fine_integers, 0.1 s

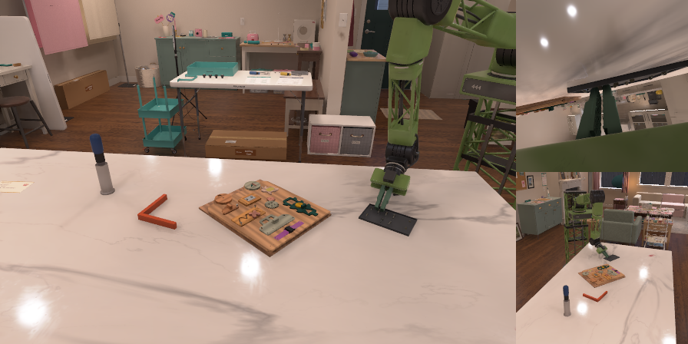R 856 52 10, 77 33 -54, -39 92 0, 6. Base. Camera 1653 574 593, -49 -74 -45, -83 55 0
85566,5216,1050,-4284,21124,2351,602,0,0,0

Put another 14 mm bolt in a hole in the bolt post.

85718,5113,2632,-4331,21115,2376,27,1,0,0
